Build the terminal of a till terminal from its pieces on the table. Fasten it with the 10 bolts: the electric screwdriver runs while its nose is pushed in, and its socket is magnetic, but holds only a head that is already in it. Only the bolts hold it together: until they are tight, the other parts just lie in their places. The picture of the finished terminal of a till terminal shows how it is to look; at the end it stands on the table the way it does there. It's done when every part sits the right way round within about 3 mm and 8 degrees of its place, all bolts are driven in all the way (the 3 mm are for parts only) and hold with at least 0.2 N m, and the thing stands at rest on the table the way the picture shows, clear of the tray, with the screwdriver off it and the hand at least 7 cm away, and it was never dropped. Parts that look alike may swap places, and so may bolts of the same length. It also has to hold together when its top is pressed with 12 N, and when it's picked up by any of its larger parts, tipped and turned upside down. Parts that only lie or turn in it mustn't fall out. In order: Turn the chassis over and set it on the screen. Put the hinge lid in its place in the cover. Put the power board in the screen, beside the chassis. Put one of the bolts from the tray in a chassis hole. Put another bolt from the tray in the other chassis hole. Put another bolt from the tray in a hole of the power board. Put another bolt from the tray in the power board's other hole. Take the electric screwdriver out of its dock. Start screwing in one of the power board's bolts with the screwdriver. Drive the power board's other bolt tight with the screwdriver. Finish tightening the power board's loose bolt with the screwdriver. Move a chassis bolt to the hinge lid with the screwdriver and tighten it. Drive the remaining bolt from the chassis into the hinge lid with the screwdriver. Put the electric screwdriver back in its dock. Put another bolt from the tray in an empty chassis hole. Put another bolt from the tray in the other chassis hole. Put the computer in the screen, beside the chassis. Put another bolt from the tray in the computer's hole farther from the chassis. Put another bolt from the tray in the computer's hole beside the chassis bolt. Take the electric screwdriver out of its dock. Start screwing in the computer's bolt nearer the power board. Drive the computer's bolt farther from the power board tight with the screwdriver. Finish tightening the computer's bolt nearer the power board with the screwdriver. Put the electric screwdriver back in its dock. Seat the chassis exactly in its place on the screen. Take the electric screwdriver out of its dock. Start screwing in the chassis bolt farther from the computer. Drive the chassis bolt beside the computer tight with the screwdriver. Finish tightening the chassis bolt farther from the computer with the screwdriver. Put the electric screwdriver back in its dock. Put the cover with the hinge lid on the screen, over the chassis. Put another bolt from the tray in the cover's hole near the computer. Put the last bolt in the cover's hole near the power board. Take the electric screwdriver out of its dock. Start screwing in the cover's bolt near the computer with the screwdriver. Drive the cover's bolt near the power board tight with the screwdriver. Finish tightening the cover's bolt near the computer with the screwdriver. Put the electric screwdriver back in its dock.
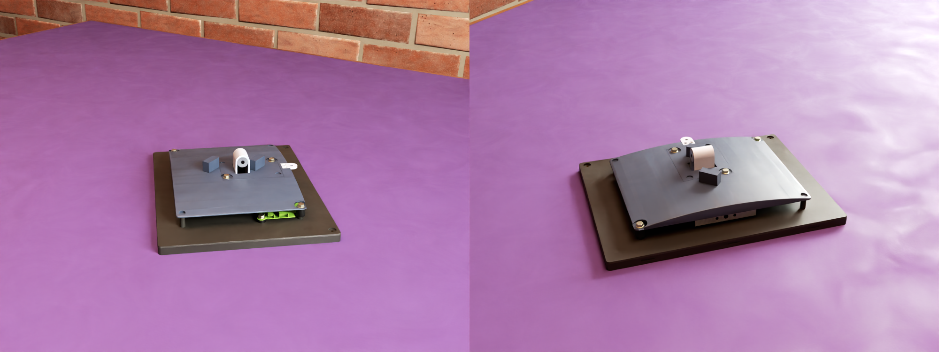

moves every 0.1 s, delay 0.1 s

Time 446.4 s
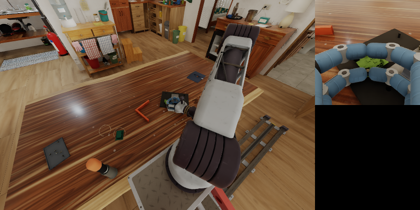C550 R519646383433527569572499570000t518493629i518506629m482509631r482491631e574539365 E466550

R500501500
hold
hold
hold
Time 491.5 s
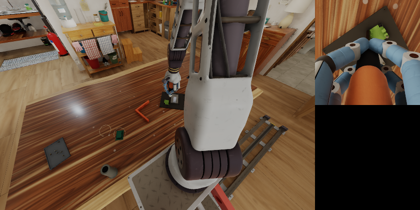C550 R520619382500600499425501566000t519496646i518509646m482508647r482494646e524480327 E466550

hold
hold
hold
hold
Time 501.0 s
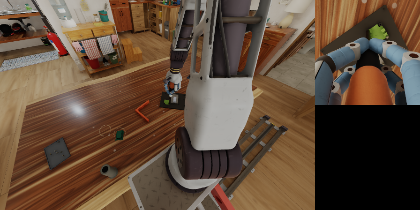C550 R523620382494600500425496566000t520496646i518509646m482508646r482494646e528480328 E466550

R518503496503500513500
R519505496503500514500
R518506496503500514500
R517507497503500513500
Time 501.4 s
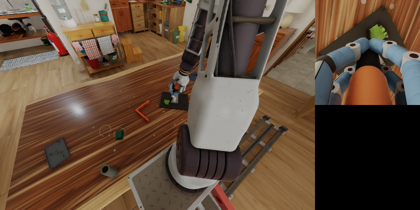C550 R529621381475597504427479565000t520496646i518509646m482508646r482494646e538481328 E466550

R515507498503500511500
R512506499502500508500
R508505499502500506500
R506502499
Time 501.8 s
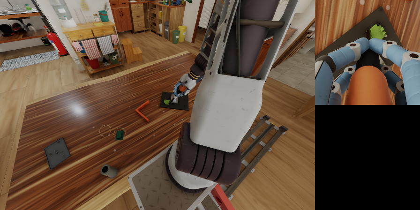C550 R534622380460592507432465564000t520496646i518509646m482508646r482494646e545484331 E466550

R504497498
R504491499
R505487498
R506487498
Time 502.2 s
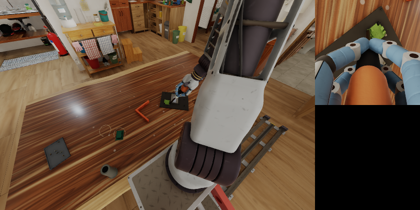C550 R536620380459591508432464564000t520496646i518509646m482507646r482494646e546482328 E466550

R504489499
R502493500
R501497500
hold
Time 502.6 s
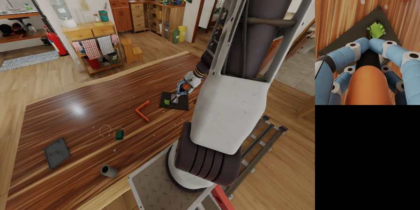C550 R537617379459591508432464564000t520496646i518509646m482507646r482494646e546481326 E466550

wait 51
R499498501
R497497505
R494496510
R494496515499498500500
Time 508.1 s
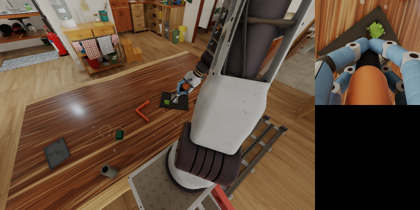C550 R536616380459591508432464564000t520496646i518509646m482507646r482494646e545481326 E466550

R493495520497494500500
R491495528493489499500
R488495533490485497500
R484494535489484493500
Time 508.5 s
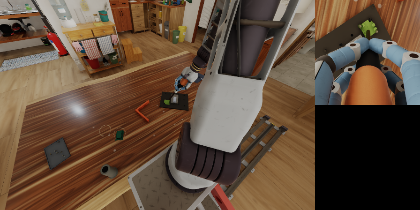C550 R533615390460592497425469558000t520496646i518509646m482507646r482494646e542486335 E466550

R481495532490486492500
R483499525494492494500
R488504517497496497500
R494507509i500483492
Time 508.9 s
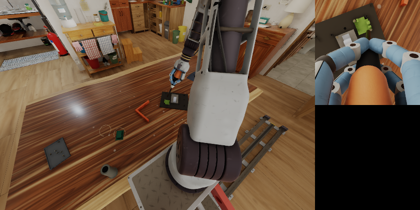C550 R527614401471594480414483548000t520496646i518509646m482507646r482494646e536493345 E466550

R498509504
hold
R500501500
hold
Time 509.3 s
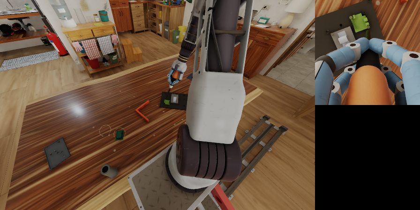C550 R526617403471594479413484547000t520496646i518509646m482507646r482494646e536494347 E466550

hold
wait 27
R499499499499500499500
R496499498
R494499498498499498500
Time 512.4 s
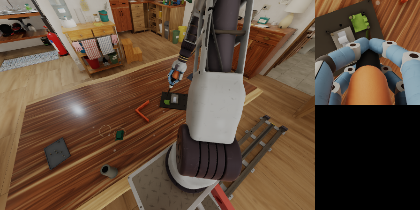C550 R525617403472594479413485547000t520496646i518509646m482507646r482494646e535494347 E466550

R493499498498498498500
R495500499498499499500
R498499499
R500499500
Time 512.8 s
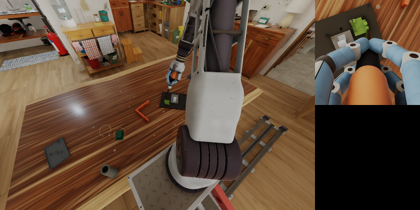C550 R523617402474594476412487546000t520496646i518509646m482507646r482494646e534495347 E466550

hold
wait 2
R499500501
R498502501
R499505501
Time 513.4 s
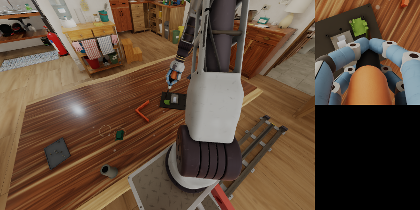C550 R523617402474593476412487547000t520496646i518509646m482507646r482494646e533495348 E466550

R500506500
R500505500
R500502499e499504499
hold
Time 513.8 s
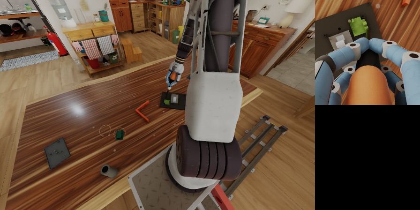C550 R523619402474594476412487547000t520496646i518509646m482507646r482494646e533496348 E466550

hold
hold
hold
hold
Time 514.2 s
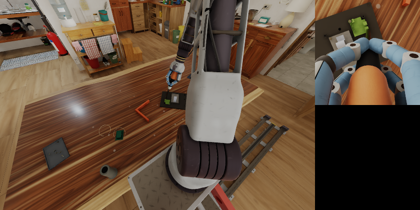C550 R523618401474593476412487547000t520496646i518509646m482507646r482494646e534495347 E466550

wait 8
R500500500
R500501500
R500502500
hold
hold
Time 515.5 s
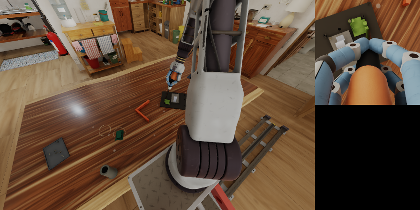C550 R523618401474593476412487547000t520496646i518509646m482507646r482494646e534495348 E466550

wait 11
R499497500500499499500
R499496499501499498500
R499497499
hold
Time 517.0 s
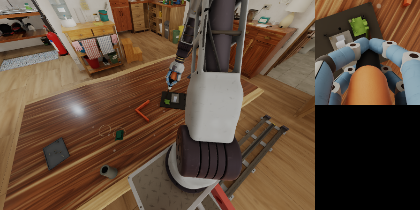C550 R523618401476594477412488546000t520496646i518509646m482507646r482494646e533494347 E466550

hold
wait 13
R500500500
hold
hold
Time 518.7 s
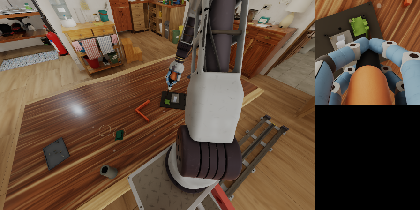C550 R523618401476594477412488546000t520496646i518509646m482507646r482494646e533494347 E466550

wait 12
R499498500
hold
hold
hold
hold
hold
hold
hold
R501500500
hold
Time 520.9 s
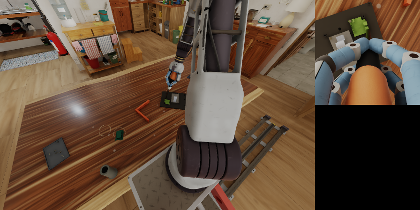C550 R522618401476594477412488546000t520496646i518509646m482507646r482494646e533494347 E466550

hold
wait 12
R499498501500499500500
R499498501500498500500
hold
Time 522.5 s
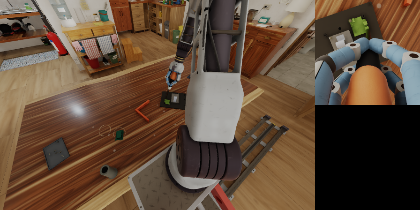C550 R522618401476594476411488545000t520496646i518509646m482507646r482494646e533495347 E466550

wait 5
R500500500
hold
hold
hold
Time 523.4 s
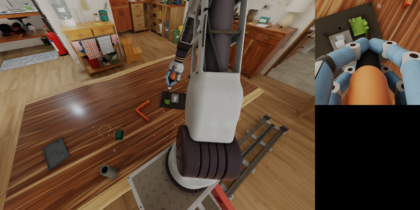C550 R522618401476594476411488544000t520496646i518509646m482507646r482494646e533495347 E466550

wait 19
R500500501
R500502501
R500504500
hold
hold
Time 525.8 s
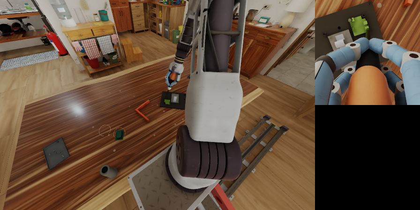C550 R522619401476594476411488544000t520496646i518509646m482507646r482494646e533495348 E466550

hold
hold
R500500500
hold
hold
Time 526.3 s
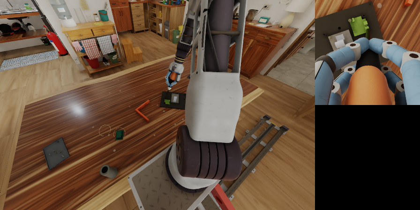C550 R522619401476594476411488544000t520496646i518509646m482507646r482494646e533495348 E466550

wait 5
R499500499501500499500
R497499498502500498500
R496498497503500497500
R495498496504500496500
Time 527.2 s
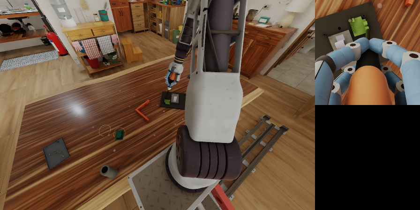C550 R521619401478595478411490544000t520496646i518509646m482507646r482494646e531494347 E466550

R494498495505500496500
R493498494505500495500
R492498493506500495500
R492498493506500495500
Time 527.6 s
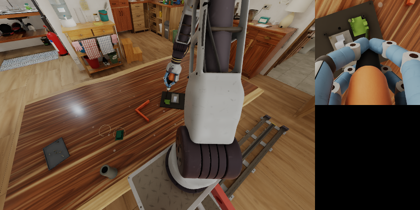C550 R519618399484597483410493543000t520496646i518509646m482507646r482494646e529491343 E466550

R492499493506501494500
R492500493506501494500
R493499493506500495500
R494499494506500495500
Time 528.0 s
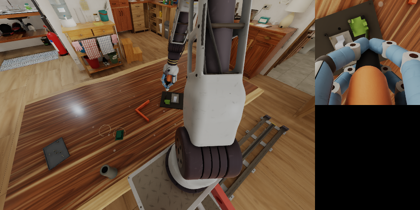C550 R516617395493599492410497543000t520496646i518509646m482507646r482494646e524486337 E466550

R494499494506500495500
R494500495505500496500
R495500496504500497500
R497500497503500497500
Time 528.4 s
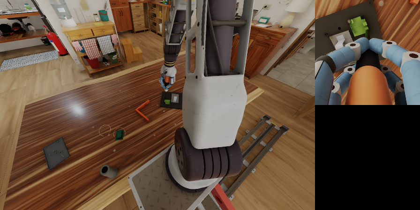C550 R514617393499600498410500543000t520496646i518509646m482507646r482494646e521483333 E466550

R499500499503500498500
hold
R500501500
hold
